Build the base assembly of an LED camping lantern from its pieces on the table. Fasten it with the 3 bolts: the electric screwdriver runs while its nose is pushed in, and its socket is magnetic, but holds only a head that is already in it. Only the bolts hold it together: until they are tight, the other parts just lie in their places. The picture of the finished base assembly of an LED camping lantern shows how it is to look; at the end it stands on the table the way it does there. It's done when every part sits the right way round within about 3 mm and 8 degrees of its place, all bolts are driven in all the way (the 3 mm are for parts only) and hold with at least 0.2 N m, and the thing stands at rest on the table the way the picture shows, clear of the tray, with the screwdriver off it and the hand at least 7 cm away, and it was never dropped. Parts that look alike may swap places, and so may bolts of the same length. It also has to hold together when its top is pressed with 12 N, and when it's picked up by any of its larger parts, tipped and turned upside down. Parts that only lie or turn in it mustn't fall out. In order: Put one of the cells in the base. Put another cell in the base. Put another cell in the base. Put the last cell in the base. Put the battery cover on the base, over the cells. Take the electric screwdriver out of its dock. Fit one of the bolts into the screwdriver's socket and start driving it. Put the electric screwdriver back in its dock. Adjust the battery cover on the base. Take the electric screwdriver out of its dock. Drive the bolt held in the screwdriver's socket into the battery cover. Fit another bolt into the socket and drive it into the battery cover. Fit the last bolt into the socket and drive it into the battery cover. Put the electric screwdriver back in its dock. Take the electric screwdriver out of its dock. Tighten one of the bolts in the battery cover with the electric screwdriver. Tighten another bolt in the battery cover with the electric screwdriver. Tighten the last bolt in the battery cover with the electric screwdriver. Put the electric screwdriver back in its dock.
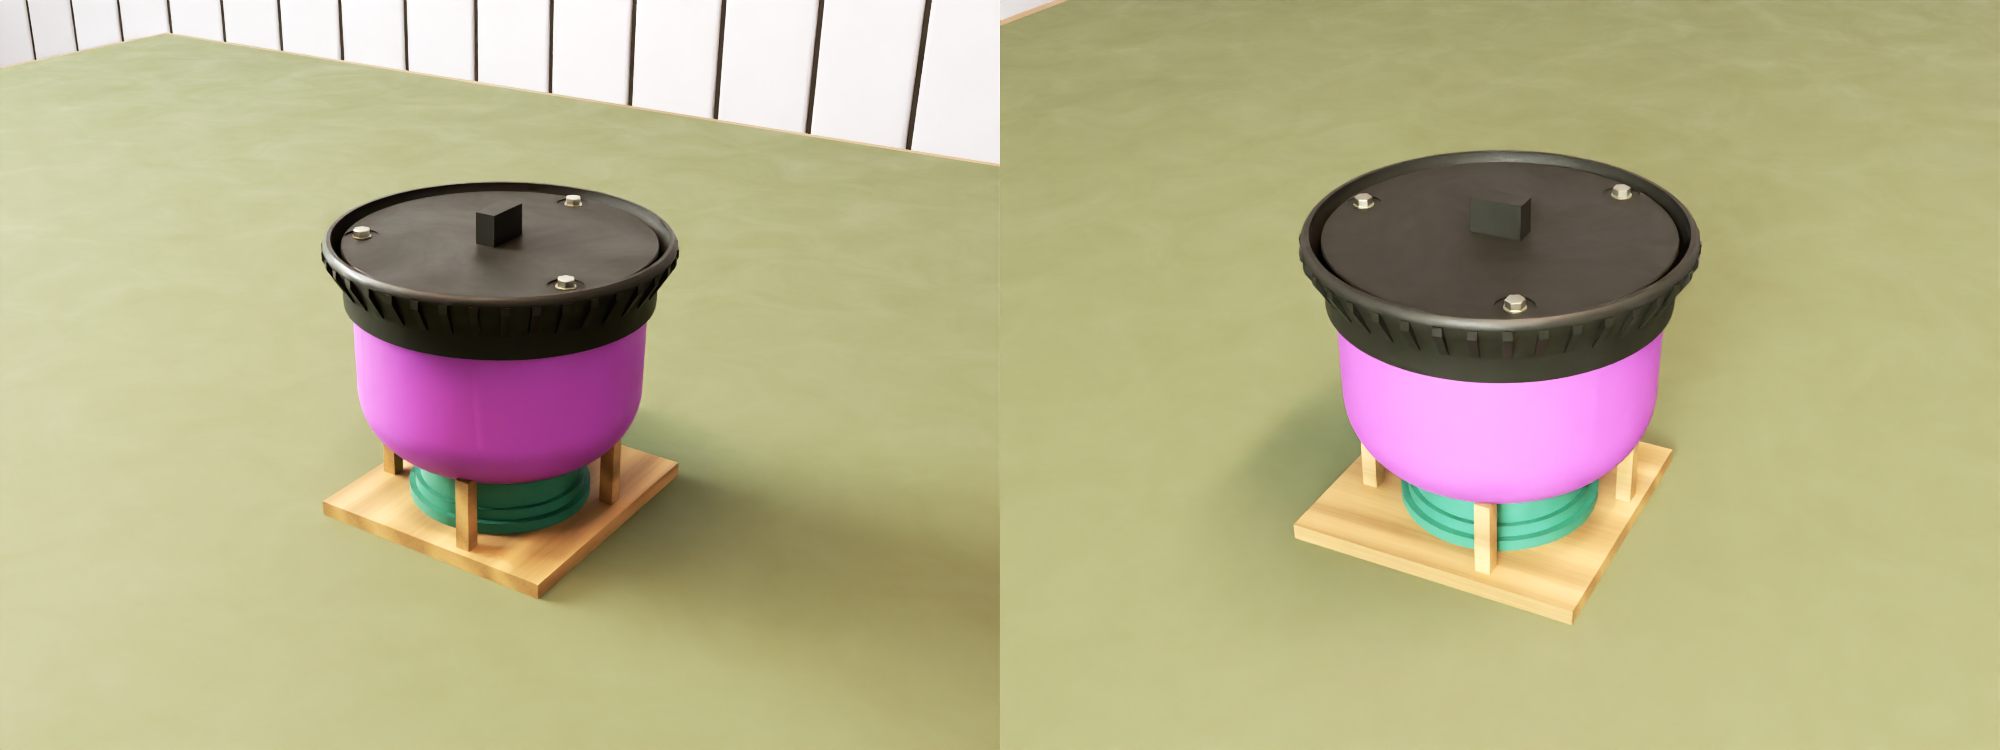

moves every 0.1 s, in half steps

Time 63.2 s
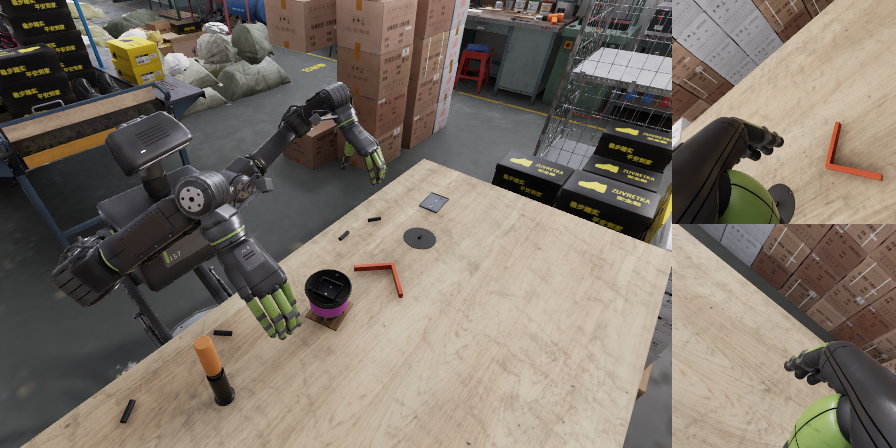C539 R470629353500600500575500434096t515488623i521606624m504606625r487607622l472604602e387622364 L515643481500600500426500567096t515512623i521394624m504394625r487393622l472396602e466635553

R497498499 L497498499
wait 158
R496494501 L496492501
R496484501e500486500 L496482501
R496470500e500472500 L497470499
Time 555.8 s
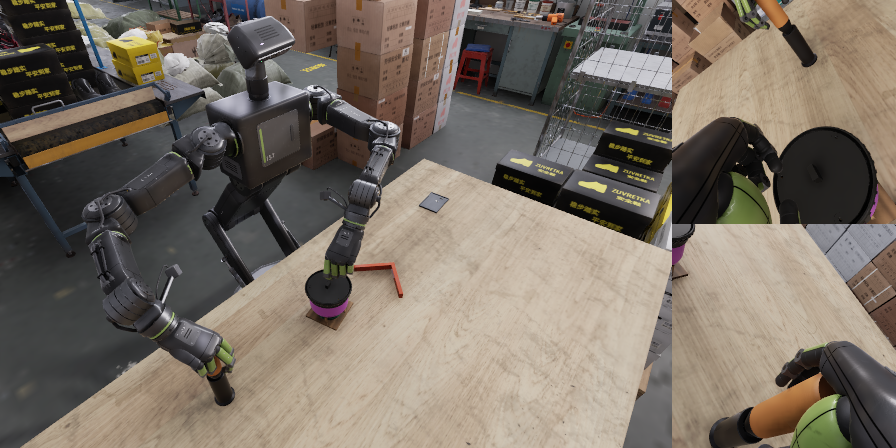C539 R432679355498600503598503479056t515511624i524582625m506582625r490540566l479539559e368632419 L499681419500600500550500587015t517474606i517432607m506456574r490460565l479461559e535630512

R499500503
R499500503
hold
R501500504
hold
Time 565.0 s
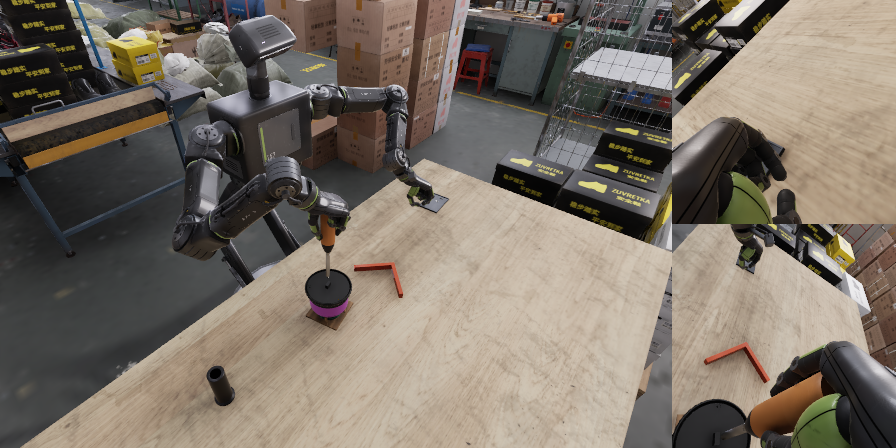C539 R494644418500600500584500554028t515523624i524567626m506567625r490543556l479541551e417641411 L577708529506598483406500466002t518466606i518441608m507456574r490460566l479461559e553634599

L536516561499464498500
L537518559497462499500
L537518559497462499500
Ri499490497 L538514561499462498500
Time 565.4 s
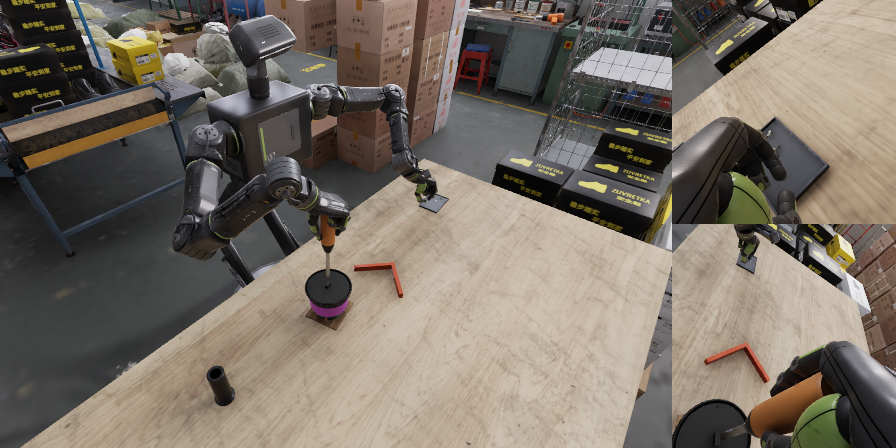C539 R494644418500600500584500554028t515523624i524567626m506567625r490543556l479541551e417641411 L586712541511598484419500441002t518466606i518441608m507456574r490460566l479461559e551635603

L535514559499464498500
L534514556499464498500
L530510546499470498500
L522508537499476498500
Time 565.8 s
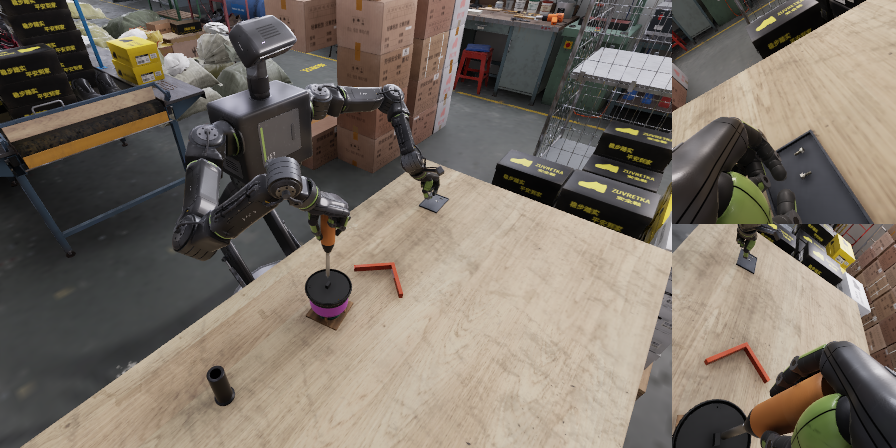C539 R494644418500600500584500554028t515523624i524566625m506567625r490543556l479541551e417641411 L594715553516598487436500423002t518466606i518441608m507456574r490460566l479461559e550635605

L511502519
L502498506499496498500
hold
L496498501500500500500
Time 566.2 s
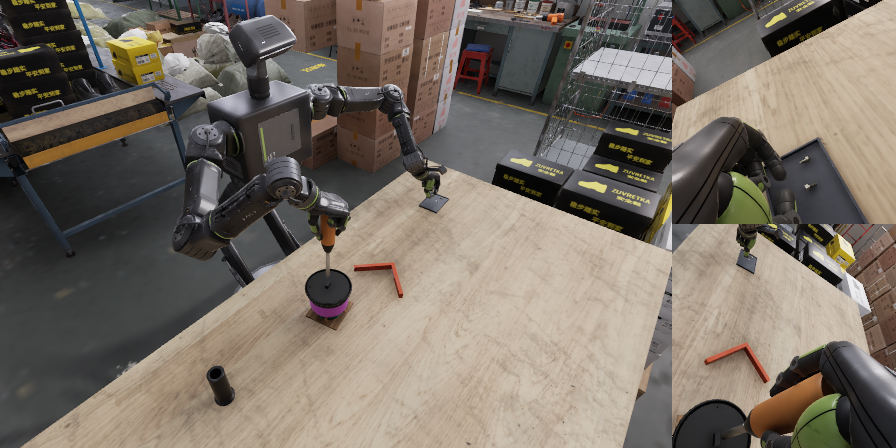C539 R494644418500600500584500554028t515523624i524566625m506567625r490543556l479541551e417641411 L595716554517598487439500421002t518466606i518441608m507456574r490460566l479461559e550635605

hold
hold
hold
hold
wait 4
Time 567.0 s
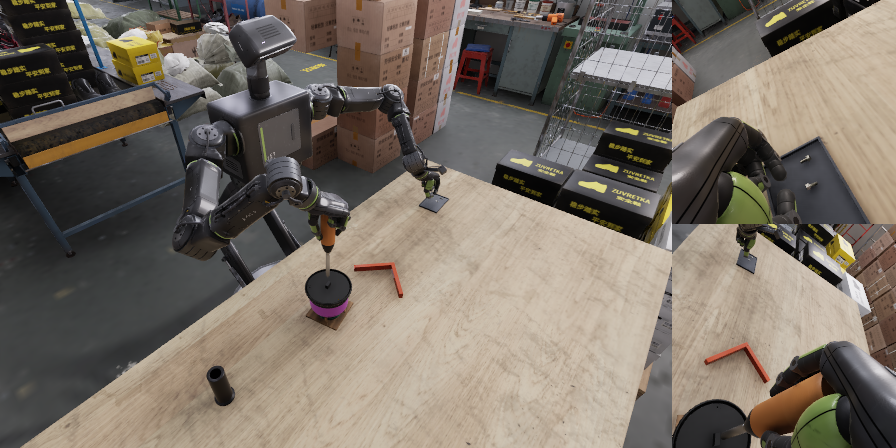C539 R494644418500600500584500554028t515523624i524566625m506567625r490543556l479541551e417641411 L595716554517598487439500421002t518466606i518441608m507456574r490460566l479461559e550635605

hold
Ri498490497
hold
hold
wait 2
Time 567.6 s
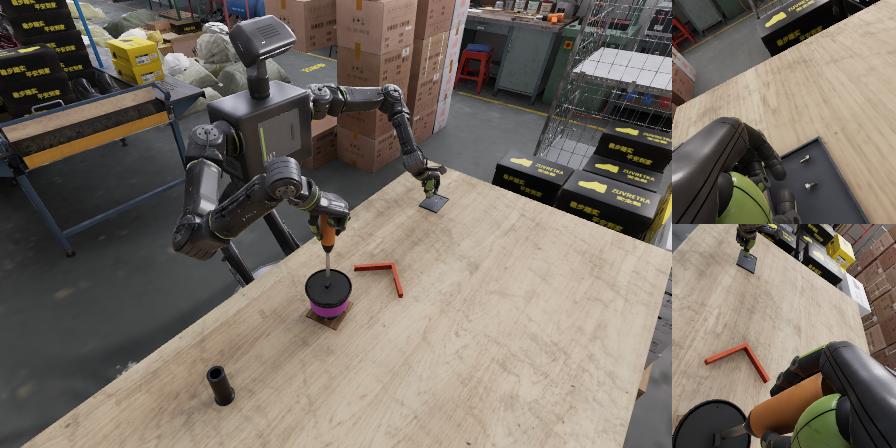C539 R494644418500600500584500554028t515523624i524566625m506567625r490543556l479541551e417641411 L595716554517598487439500421002t518466606i518441608m507456574r490460566l479461559e550635605

hold
hold
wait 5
Rt503522494
hold
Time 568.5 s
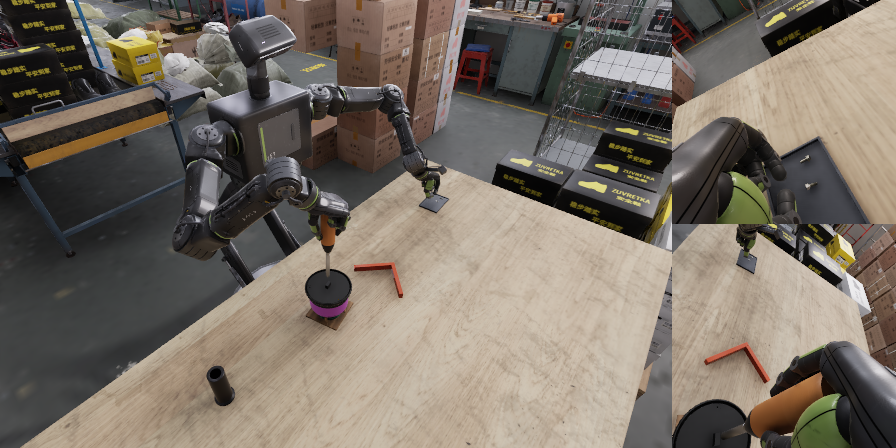C539 R494644418500600500584500554028t515523624i524566625m506567625r490543556l479541551e417641411 L595716554517598487439500421002t518466606i518441608m507456574r490460566l479461559e550635605

hold
hold
hold
hold
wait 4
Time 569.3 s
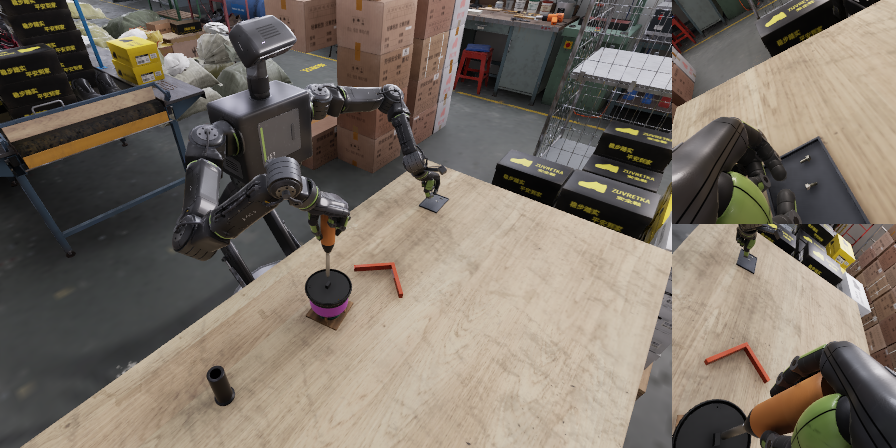C539 R494644418500600500584500554028t515523624i524567625m506567625r490543556l479541551e417641411 L595716554517598487439500421002t518466606i518441608m507456574r490460566l479461559e550635605

hold
hold
hold
hold
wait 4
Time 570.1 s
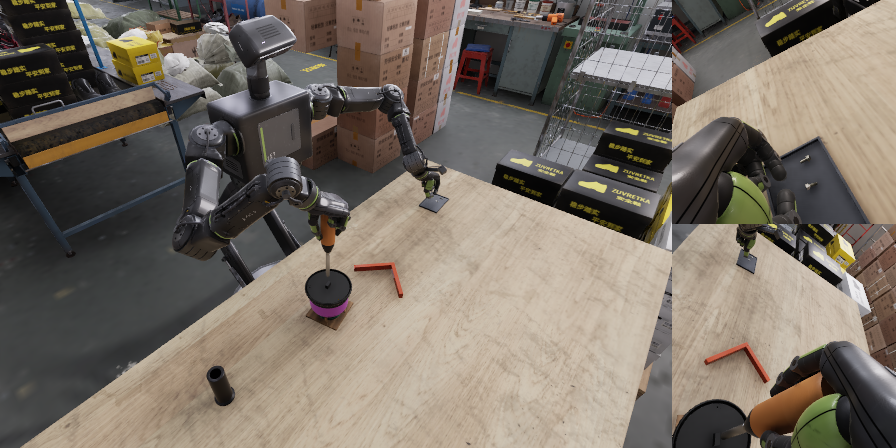C539 R494644418500600500584500554028t515523624i524567625m506567625r490543556l479541551e417641411 L595716554517598487439500421002t518466606i518441608m507456574r490460566l479461559e550635605

hold
hold
hold
hold
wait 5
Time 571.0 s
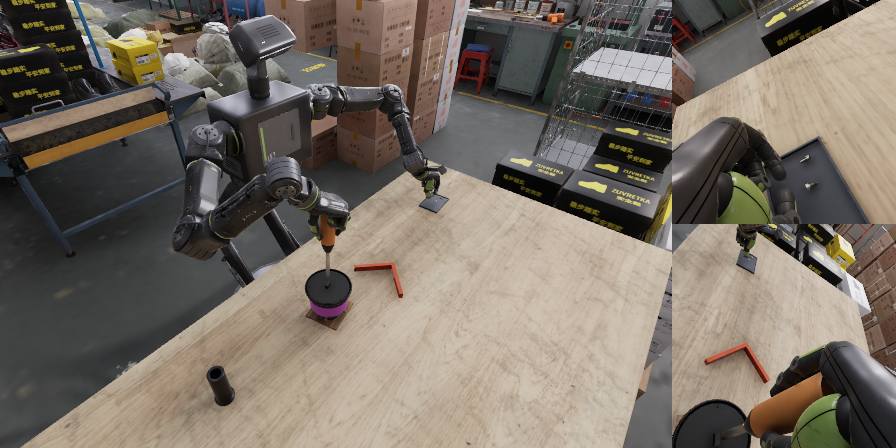C539 R494644418500600500584500554028t515523624i524567625m506567625r490543556l479541551e417641411 L595716554517598487439500421002t518466606i518441608m507456574r490460566l479461559e550635605

hold
hold
hold
hold
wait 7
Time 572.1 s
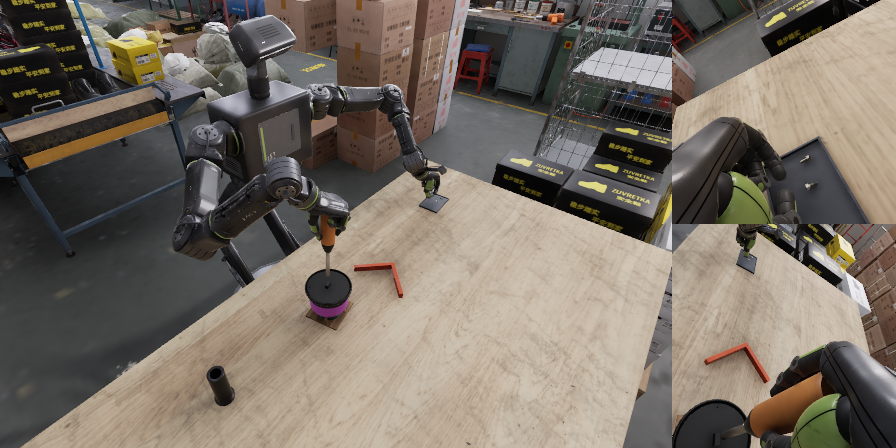C539 R494644418500600500584500554028t515523624i524567625m506567625r490543556l479541551e417641411 L595716554517598487439500421002t518466606i518441608m507456574r490460566l479461559e550635605

hold
hold
hold
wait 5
R499494498
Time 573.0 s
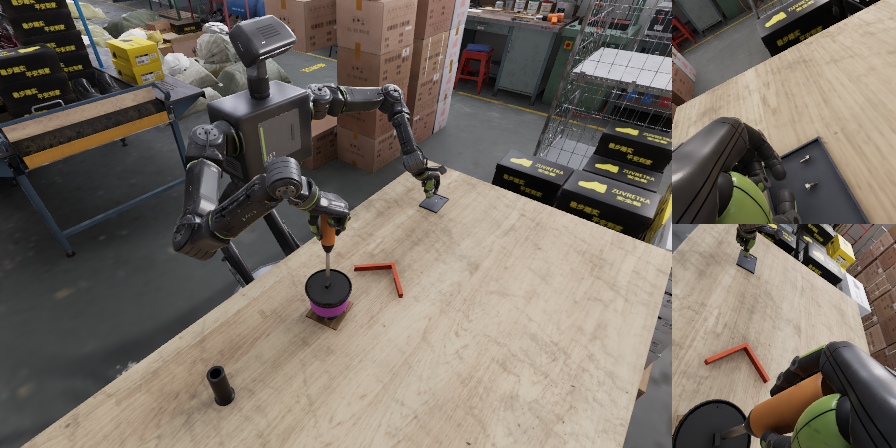C539 R494644418500600500584500554028t515523624i524567625m506567625r490543556l479541551e417641411 L595716554517598487439500421002t518466606i518441608m507456574r490460566l479461559e550635605

R508492486
R517492472502500499500
R523498459
R526504454
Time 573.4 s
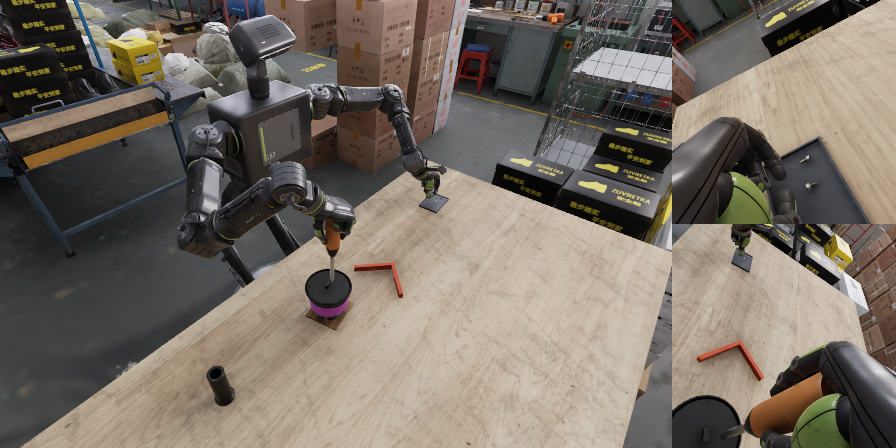C539 R497644413500600501584500554028t515523624i524567625m506567625r490543556l479541551e421640411 L595716554517598487439500421002t518466606i518441608m507456574r490460566l479461559e550635605

R520508463499500498500
R512508476
hold
R497496499 L498496501
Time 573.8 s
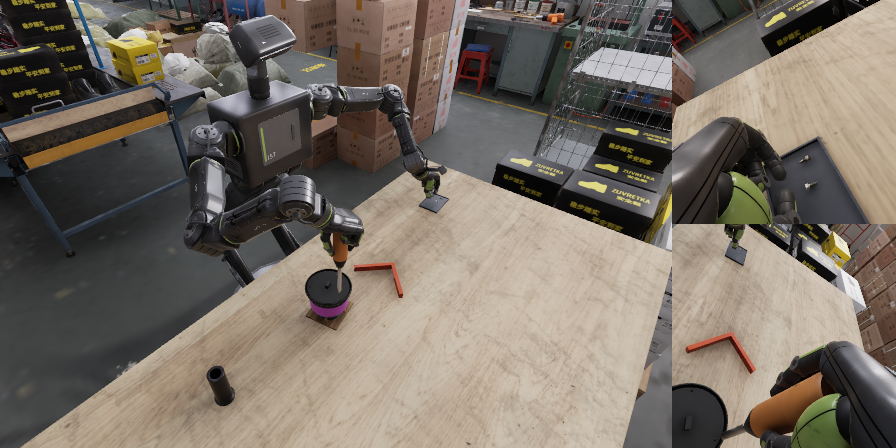C539 R501646407500600501584499555028t515523624i524567625m506567625r490543556l479541551e424639412 L595716554517598487439500421002t518466606i518441608m507456574r490460566l479461559e550635605

hold
hold
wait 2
R498496501t502521495
hold
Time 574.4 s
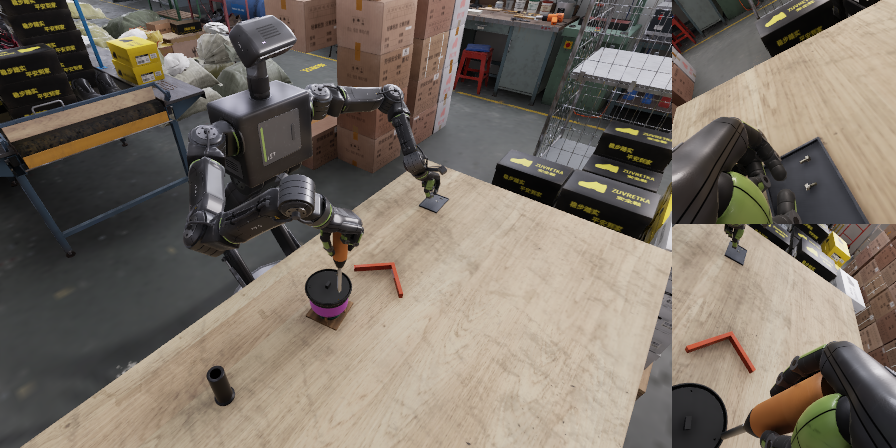C539 R501646407501600501584499554028t515523624i524567625m506567625r490543556l479541551e424639412 L595716554517598487439500421002t518466606i518441608m507456574r490460566l479461559e550635605

hold
Rt502521494
hold
hold
R496500501
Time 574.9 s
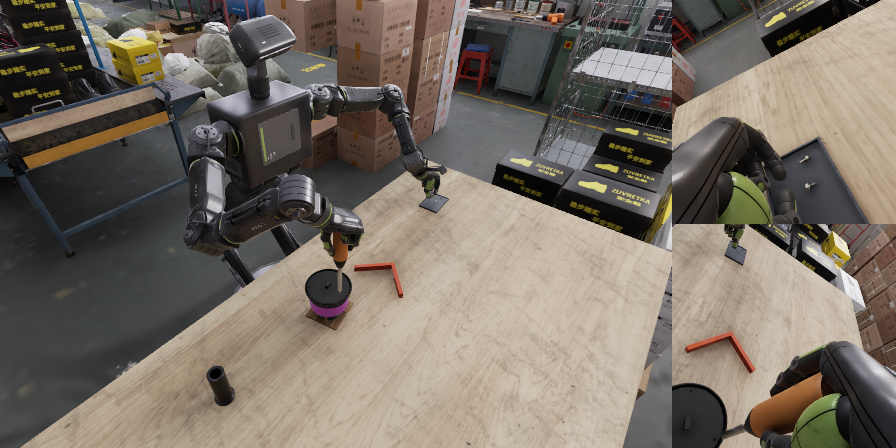C539 R501646407501600501584499554028t515523624i524567625m506567625r490543556l479541551e424639412 L595716554517598487439500421002t518466606i518441608m507456574r490460566l479461559e550635605

R494510502
R494518500
R494518500
R496514500
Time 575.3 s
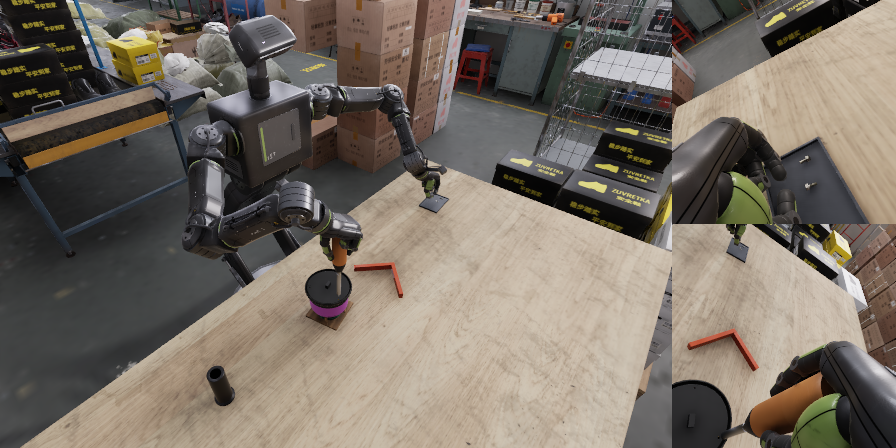C539 R500650407501600501584499554028t515524624i524567625m506567625r490543556l479541551e422641412 L595716554517598487439500421002t518466606i518441608m507456574r490460566l479461559e550635605

R496510500
R496504501
hold
R498496501
R498496501
hold
